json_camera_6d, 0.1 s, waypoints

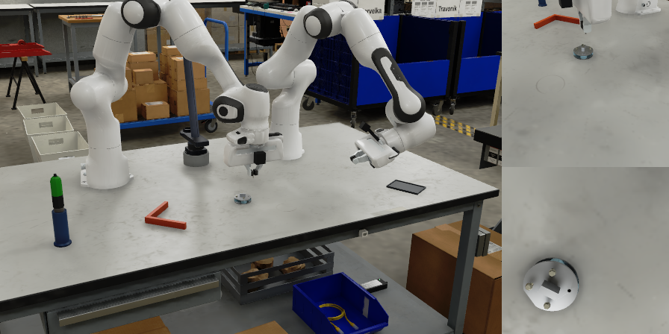R 8 15 1878, -3 93 37, 90 -13 41, 6. L 347 -26 1919, -91 41 0, -15 -34 93, 10. Camera 749, 1 -94 -34
{"right": {"position": [0.008, 0.015, 1.878], "rotation": [-0.430, -0.346, 0.834, 0.902, -0.131, 0.411], "gripper": 0.006}, "left": {"position": [0.347, -0.026, 1.919], "rotation": [-0.377, -0.849, -0.370, -0.155, -0.336, 0.929], "gripper": 0.010}}

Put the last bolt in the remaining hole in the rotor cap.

{"right": {"position": [0.005, 0.023, 1.881], "rotation": [-0.672, -0.316, 0.670, 0.734, -0.168, 0.657], "gripper": 0.000}, "left": {"position": [0.346, -0.026, 1.919], "rotation": [-0.374, -0.850, -0.371, -0.159, -0.335, 0.929], "gripper": 0.010}}
